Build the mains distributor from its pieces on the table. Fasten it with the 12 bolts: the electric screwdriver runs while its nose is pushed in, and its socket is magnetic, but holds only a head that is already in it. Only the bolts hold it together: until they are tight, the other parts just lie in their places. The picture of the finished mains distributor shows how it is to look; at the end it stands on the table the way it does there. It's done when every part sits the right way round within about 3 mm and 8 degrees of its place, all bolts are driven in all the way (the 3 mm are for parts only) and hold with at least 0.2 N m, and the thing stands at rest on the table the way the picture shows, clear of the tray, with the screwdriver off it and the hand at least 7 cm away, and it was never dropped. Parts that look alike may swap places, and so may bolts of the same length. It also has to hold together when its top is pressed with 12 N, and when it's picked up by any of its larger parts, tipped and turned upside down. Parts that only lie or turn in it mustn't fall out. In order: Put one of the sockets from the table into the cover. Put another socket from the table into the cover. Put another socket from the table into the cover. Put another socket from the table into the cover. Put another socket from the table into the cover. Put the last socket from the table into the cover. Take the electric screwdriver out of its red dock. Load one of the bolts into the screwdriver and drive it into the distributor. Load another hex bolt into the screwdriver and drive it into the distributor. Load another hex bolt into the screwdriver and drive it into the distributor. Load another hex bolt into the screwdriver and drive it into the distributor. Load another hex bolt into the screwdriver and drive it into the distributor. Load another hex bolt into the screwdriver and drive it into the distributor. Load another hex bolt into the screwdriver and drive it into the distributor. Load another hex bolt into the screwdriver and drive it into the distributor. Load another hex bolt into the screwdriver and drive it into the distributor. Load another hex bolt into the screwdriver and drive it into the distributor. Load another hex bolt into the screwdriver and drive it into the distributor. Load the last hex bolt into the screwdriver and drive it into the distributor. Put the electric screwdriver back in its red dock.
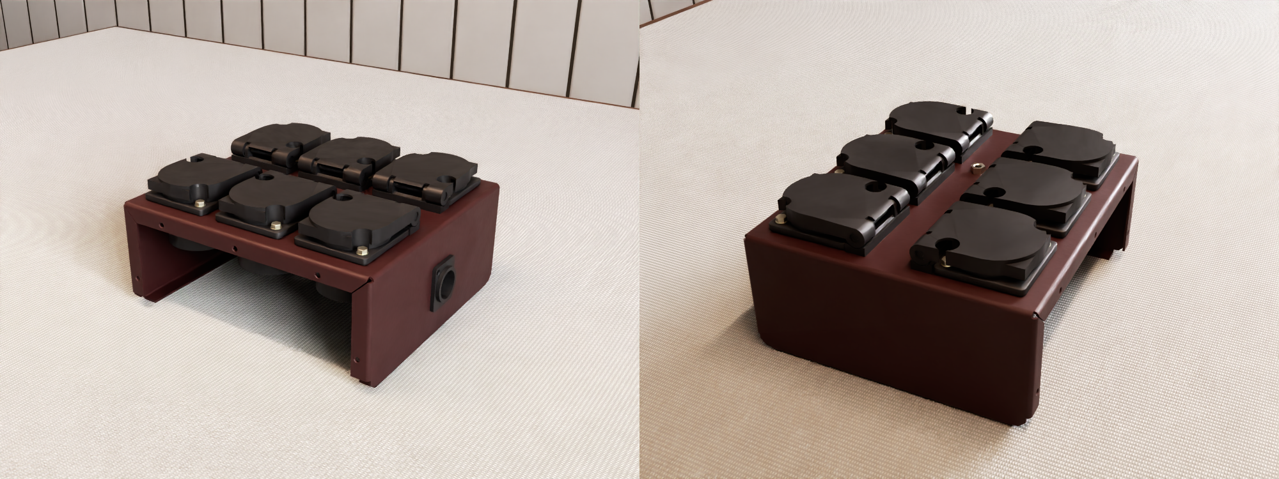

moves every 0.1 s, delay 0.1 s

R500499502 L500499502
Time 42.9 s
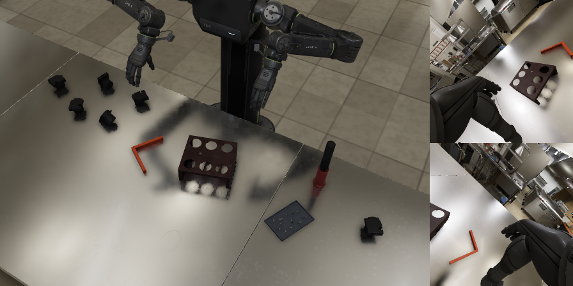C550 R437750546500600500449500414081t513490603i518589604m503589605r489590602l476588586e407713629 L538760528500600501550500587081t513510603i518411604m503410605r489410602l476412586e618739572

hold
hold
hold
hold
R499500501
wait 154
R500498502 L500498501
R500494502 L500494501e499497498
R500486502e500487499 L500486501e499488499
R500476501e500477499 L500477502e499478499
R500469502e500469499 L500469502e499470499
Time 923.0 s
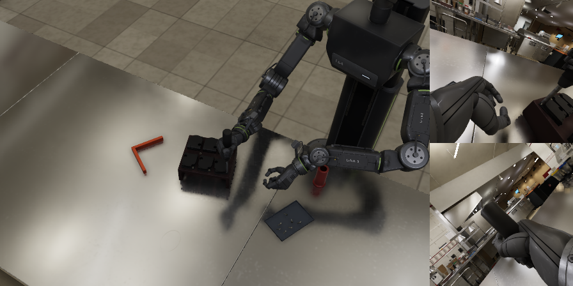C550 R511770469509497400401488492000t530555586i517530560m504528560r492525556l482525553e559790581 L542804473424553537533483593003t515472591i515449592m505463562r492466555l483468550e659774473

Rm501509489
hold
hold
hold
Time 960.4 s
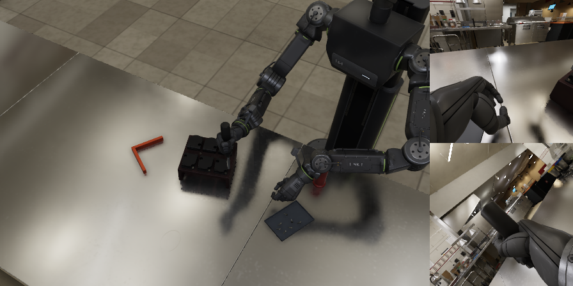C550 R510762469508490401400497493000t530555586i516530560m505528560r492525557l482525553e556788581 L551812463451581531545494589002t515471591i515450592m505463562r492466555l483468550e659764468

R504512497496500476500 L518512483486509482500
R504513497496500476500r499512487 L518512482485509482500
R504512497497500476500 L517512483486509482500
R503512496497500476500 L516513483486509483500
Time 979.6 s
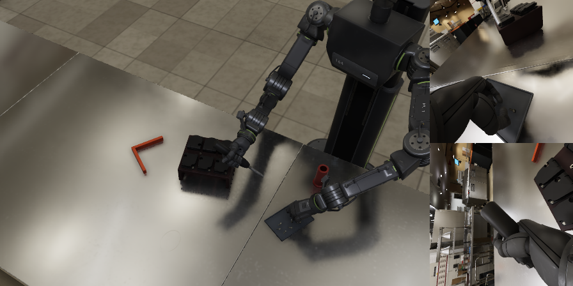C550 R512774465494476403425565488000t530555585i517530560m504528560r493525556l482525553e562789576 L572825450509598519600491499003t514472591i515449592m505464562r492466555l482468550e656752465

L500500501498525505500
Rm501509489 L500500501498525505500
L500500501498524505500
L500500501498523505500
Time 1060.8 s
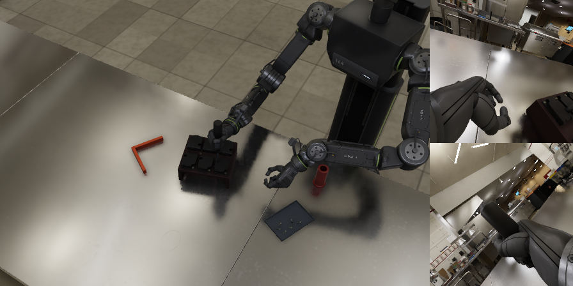C550 R503772481509494401401486492000t531555585i516530560m505528560r492525556l482525553e557793590 L543803473427559535528480594002t515472590i515449592m506464562r492466555l482467550e656768471

hold
hold
hold
Ri501507486m500510490
hold
hold
Rr499512487
Rm499509489
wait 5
Rl498510484
hold
hold
Rm500509488l499510484
hold
Rt497505497r498512487
hold
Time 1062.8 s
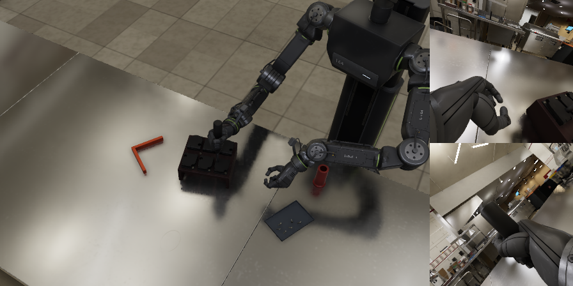C550 R503772481509494401401486492000t531555585i516530560m505528560r493525556l482525553e557793590 L543803473427559535528480594002t515472590i515449592m506464562r492466555l482467550e656768471

hold
hold
hold
hold
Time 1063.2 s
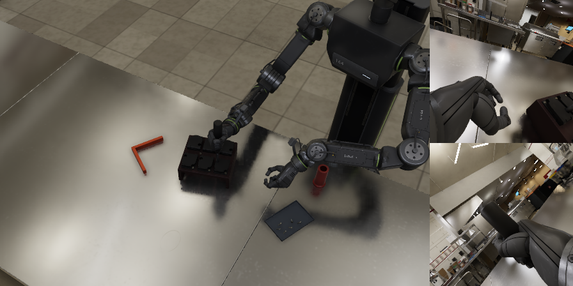C550 R503772481509494401401486492000t530555585i516530560m505528560r492525556l482525553e557793590 L543803473427559535528480594002t515472590i515449592m506464562r492466555l482467550e656768471

hold
hold
Rt498505497l500510484
hold
hold
Rl499510484
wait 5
Rt499505497r499512487
Ri502507486
R500504501 L501501499499501499500
R500501501 L503502496497503498500
R499498501 L506504491494507496500
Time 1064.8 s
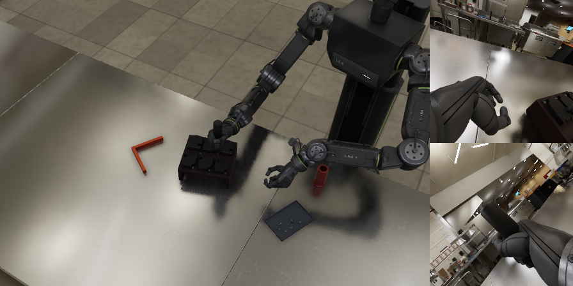C550 R503772481509494401401486492000t531555585i517530560m505528560r493525556l482525553e557793590 L543803473427559535529480594002t515472590i515449592m506464562r492466555l482467550e656768470

R499494501i501507486 L509505487491510494500
R500489502 L512507484489514492500e505479489
R500482502 L514509482488516491500
R501476500498500497500 L515509481487517490500
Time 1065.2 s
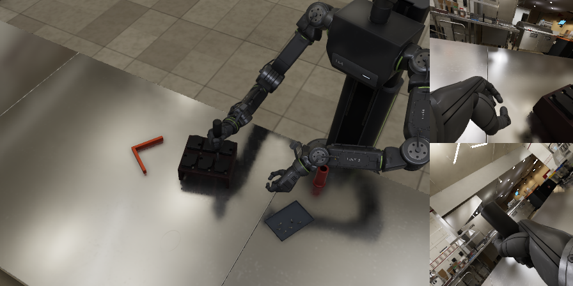C550 R503771481508493401401487492000t531555585i517530560m505528560r493525556l482525553e556793590 L545805469435566536537486592002t515472590i515449592m506464562r492466555l482467550e657764468

R504475497498500493500e487488498 L516509480487517490500t500501500i500499500
R507481493497500488500 L516509480486517490500
R509489490497500483500 L516509479486517490500
R510495487497499479500r498512487 L516509480486517490500
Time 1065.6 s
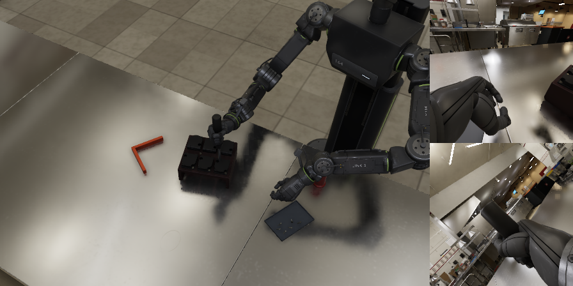C550 R503764480508490401400493493000t531555585i517530560m504528560r493525556l482525553e553790590 L550809463450578537553494584003t515472590i515449592m505464562r492466555l482467550e659757465

R511498486497499477500 L516509481487517490500
R511500486497500477500 L516510481487516490500
R511500486497500477500 L515509481487516490500e493483498
R511501486497500477500 L515510482486517490500
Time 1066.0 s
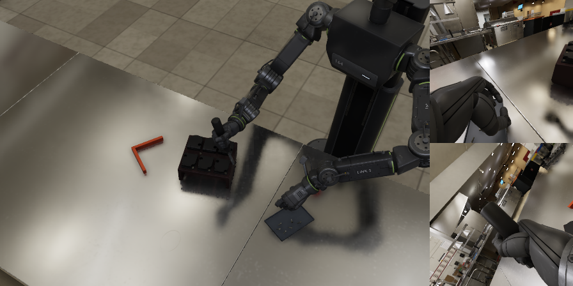C550 R506763475505484401402518492000t531555585i517530560m504528560r492525556l482525553e555789585 L556813456466588532569500573004t515472590i515448592m505464562r492466555l482467550e659751463

R510502487496500477500l499510484 L515510482486517490500
R510503487496500476500 L515511483486517490500
R510504487497500477500e509498481 L515511482486517490500
R510509487497500478500r499512487 L515512484487516491500
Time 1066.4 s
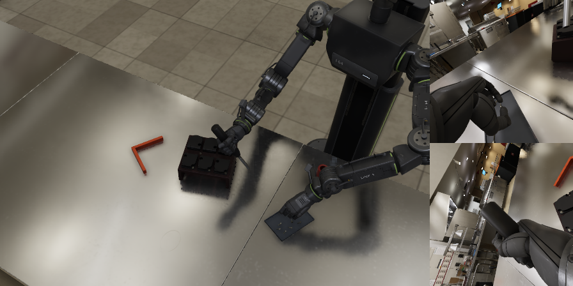C550 R509764470500478402410543490000t531555585i517530560m504528560r492525556l482525553e559789579 L561817449482596522581502558004t515472590i515448592m505464562r492466555l482467550e657747463

R509518489498500481500 L514514485488515491500
R507523492498500486500 L511516488491512493500
R504524496i501507486m501509488 L507518493494507496500
R502518499t498505497 L504516498497503498500e492507504
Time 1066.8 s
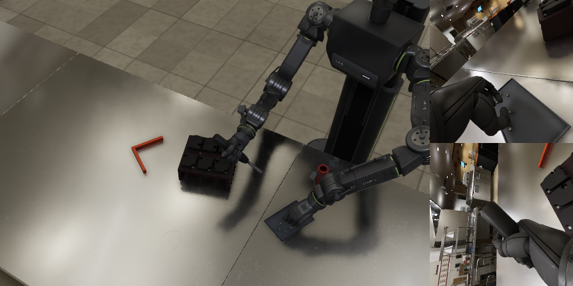C550 R512769466495475403423562488000t531555585i517530560m504528560r493525556l482525553e563790575 L566822443495599511590500543004t515472590i515448592m505464562r492466555l482467550e656747463

R501509501501500499500
hold
hold
Rm500509488
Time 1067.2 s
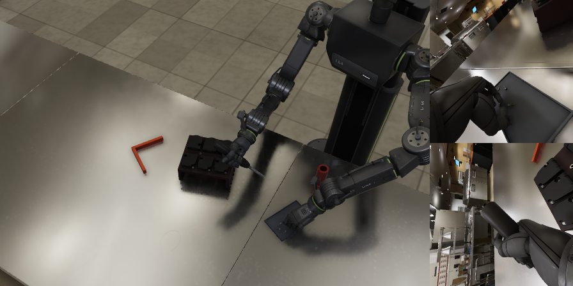C550 R512774465494475403424564488000t531555585i517530560m505528559r493525556l482525553e565790575 L567826441497600509592500540004t515472590i515448592m505464562r492466555l482467550e655748464

Rt497505498
hold
Rm499509489
hold
hold
hold
Rt498505496
hold
hold
Rt498505497
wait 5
Rm500509489
Rt499505497
hold
hold
hold
L500499503
L500500506500501500500
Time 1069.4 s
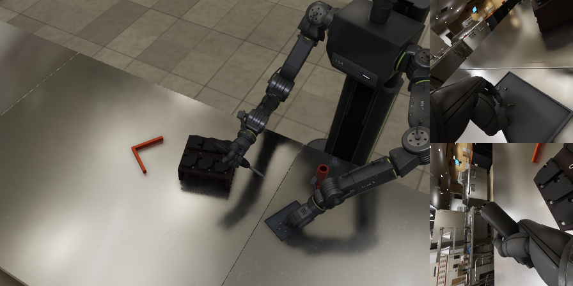C550 R512774465494476403424564488000t530555585i516530560m504528560r493525556l482525553e565790575 L567826441497600509591500540004t515472590i515448592m505464562r492466555l482467550e655748464

L499502510
L498504511
L498506510
Rm501509489 L499507507
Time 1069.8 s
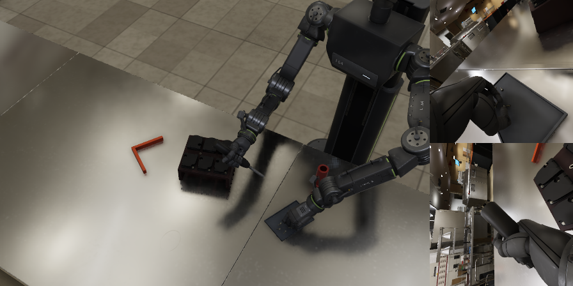C550 R512774465494476403424564488000t530555585i516530560m504528560r493525556l482525553e565790575 L566827444497600509592500540004t515472590i515448592m505464562r492466555l482467550e654749464

L500507504
L501505502
L501503502
L501501502
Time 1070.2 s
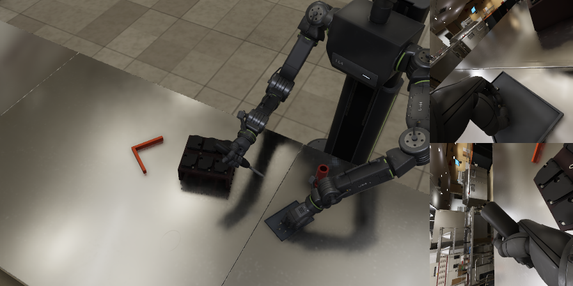C550 R512774465494476403424564488000t530555585i516530560m505528560r493525556l482525553e565790575 L566830445497600509592499540004t515472590i515449592m505464562r492466555l482467550e653750465

Rt498504498m500509489 L501501502
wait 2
Rm499509489 Lt499500500
hold
Lt499500501i499500501
L501501502
Lt500500501
hold
Rt498505497
hold
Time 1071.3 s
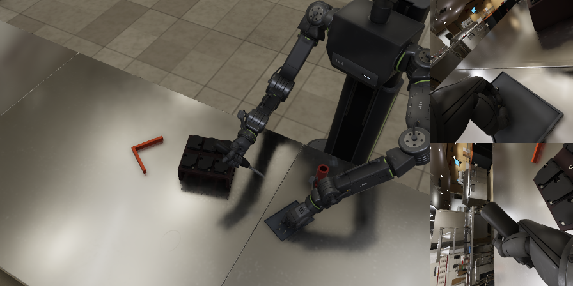C550 R512774465494476403424564488000t530555586i516530560m504528560r493525556l482525553e565790575 L566830445496600509592500540003t514472590i515449591m506464562r492466555l482467550e653750465

Lt500498500i500503500
Lt500496500i500505500
hold
Lt500497501i500504501
Lt500498501i500504501
Lt500497500i500504500
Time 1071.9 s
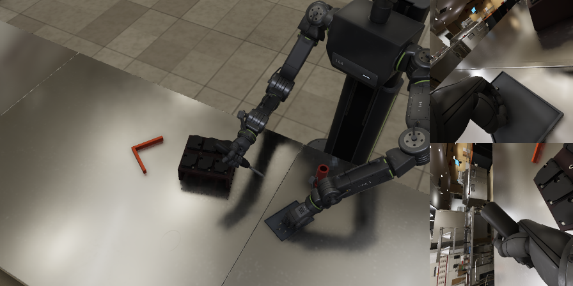C550 R512774465494476403424564488000t530555586i516530560m504528560r493525556l482525553e565790575 L566830445496600509592500540000t514468590i516454591m506464562r492466555l482467550e653751465

Rm500509488 L501501502t500499500i500501500
Lt501499499i501502499l501500499
Ri501507485 Lt501497498i501503498m500500498r500499498l501500498
Lm500500497r500500498
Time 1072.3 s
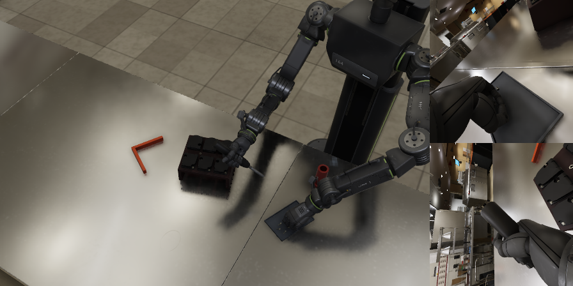C550 R512774465494476403424564488000t530555586i516530560m504528560r493525556l482525553e565790575 L566830445496600509592500540000t514467590i516456591m506464562r492466555l482467550e653750465

Li500503499r500500497l500500498
Lm500500497l500500498
L501500502r500500498l500500498
L501499502m500500497r500500498l500500498
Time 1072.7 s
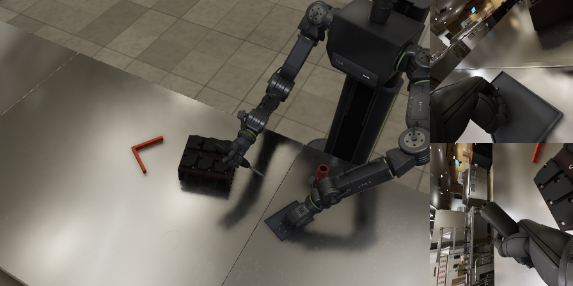C550 R512774465494476403424564488000t530555586i516530560m504528559r493525556l482525553e565790575 L566830445497600509592500540000t514467590i516456591m506464559r492466552l482467547e653751465

L500497502
L500495501m500500498r499499499l500499499
L500493501t500498499i500502499l500499499
L501492501
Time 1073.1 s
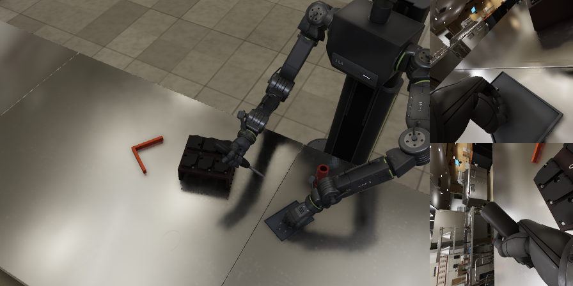C550 R512774465494476403424565488000t530555586i516530560m504528559r493525556l482525553e565790575 L566830445497600509592499540000t515467590i516457591m506463556r492466550l482467546e653750465

Rm501509489 Lr500499500
Ri501507486 L501496501m500500501
Ll500500501
Rm500509489
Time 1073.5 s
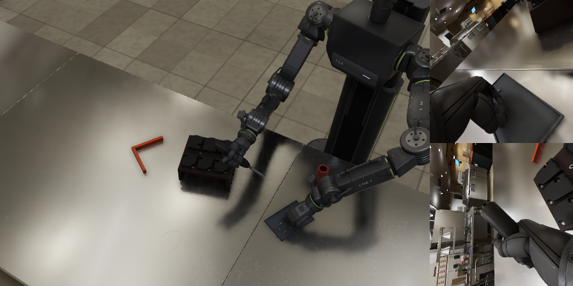C550 R512774465494476403424564488000t530555586i516530560m505528560r493525556l482525553e565790575 L566828445497600509592500540000t514467590i516457591m506463556r492465550l482466545e654749464

hold
hold
L501499502r500500501
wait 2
Lm500500501
Rm499509489
Lt500499500
hold
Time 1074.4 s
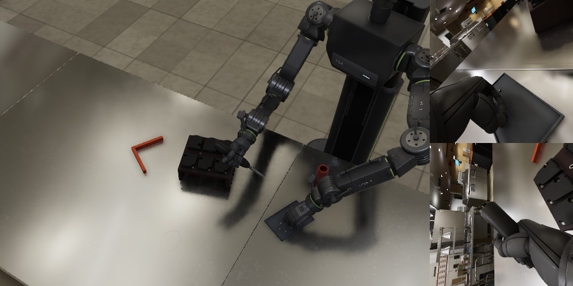C550 R512774465494476403424564488000t530555586i516530560m505528560r493525556l482525553e565790575 L566828445497600509592499540000t514467590i516456591m506464557r492465551l482466546e654749464

hold
Ri502507486 Lt500498499
hold
hold
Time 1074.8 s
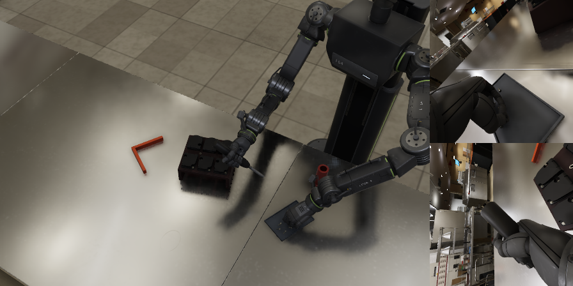C550 R512774465494476403424564488000t530555586i517530560m504528560r493525556l482525553e565790575 L566828445497600509592499540000t514467590i516456591m506464557r492465551l482466546e654749464

Rm500509489
hold
hold
Ri501507486
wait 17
Rm501509489
hold
L501498502499501500500
Rm500509489 L501496502499503501500
L501493503499506501500
L502493504498512501500
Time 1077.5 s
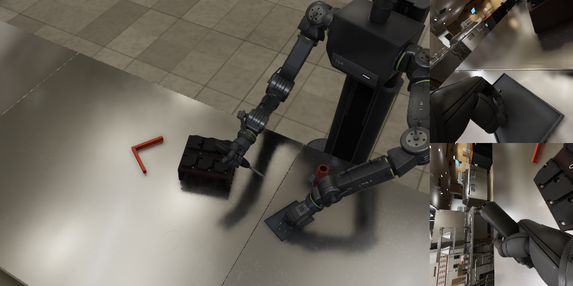C550 R512774465494476403424564488000t530555586i517530560m505528560r493525556l482525553e565790575 L566828445497600508592500539000t514467590i516456591m506464557r492465551l482466546e654749464

L504495504497517501500
L505498505496521501500
L506499505496523502500
Rm499509489 L505499505496524502500
